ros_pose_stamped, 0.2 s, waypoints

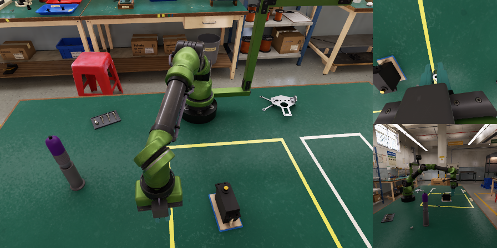R 537 -162 138, 0 -1 -100, 4 -100 1, 13. Camera 801 -128 683, -73 7 -68, 9 100 0
pose: {position: {x: 0.5375, y: -0.1620, z: 0.1379}, orientation: {x: 1.000, y: 0.021, z: 0.000, w: 0.004}}
gripper: {position: 0.0130}

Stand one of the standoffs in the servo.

pose: {position: {x: 0.5468, y: -0.0600, z: 0.1514}, orientation: {x: 1.000, y: 0.000, z: -0.001, w: 0.001}}
gripper: {position: 0.0087}
